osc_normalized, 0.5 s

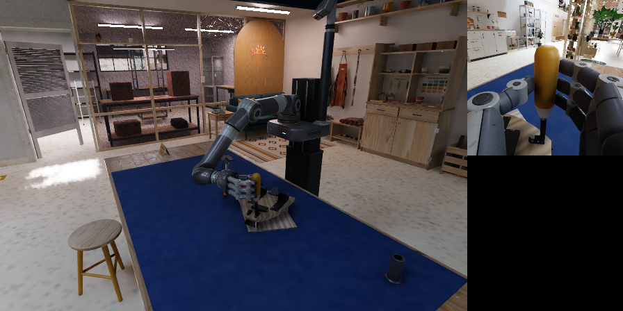R 577 389 212, -49 87 1, 87 49 0, 28, tips 0 -26 174, 30 26 178, 0 26 178, -30 26 178. Base. Camera 1134 1188 690, -47 -82 -33, -86 50 -2

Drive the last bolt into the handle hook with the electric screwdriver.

[-0.003, 0.002, -0.016, 0.000, 0.000, 0.000, 0.83, 0.000, 0.000, 0.000, 0.000, 0.000, 0.000, 0.000, 0.000, 0.000, 0.000, 0.000, 0.000, 0.000, 0.000, 0.000]
